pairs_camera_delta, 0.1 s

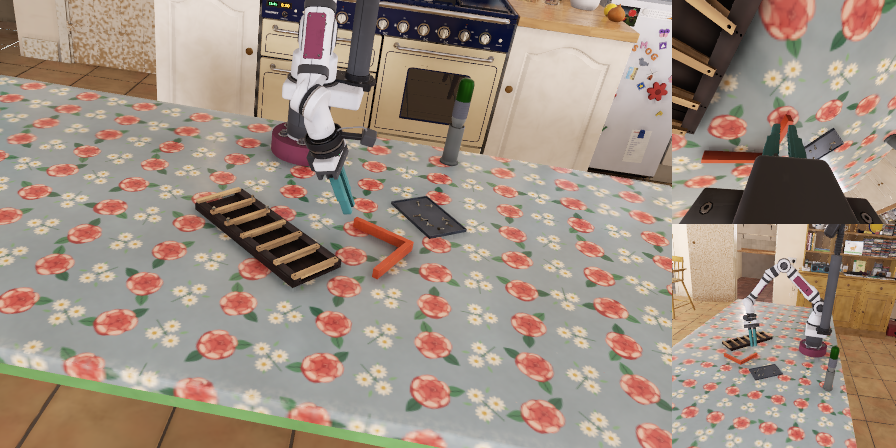R 23 -38 1206, 27 71 65, 26 -70 66, 10. Camera 644, 12 -85 -51

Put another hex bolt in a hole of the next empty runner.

position x=+35 y=+6 z=+9 rotation rx=-3.1 ry=+7.6 rz=-8.4
